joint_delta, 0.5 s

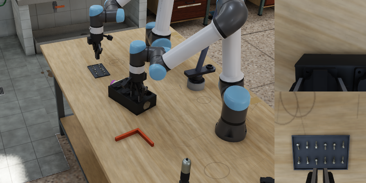R joints -14 -5 132 128 90 -14, 460 -379 871, 2 1 -100, 0 100 1, 8. L joints 28 9 120 130 90 48, 410 77 853, 0 0 -100, 33 -94 0, 49. Camera 1084 1538 1946, -35 -76 -55, -91 41 2

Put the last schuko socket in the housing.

R500500500500500500501 L500500500500500500515
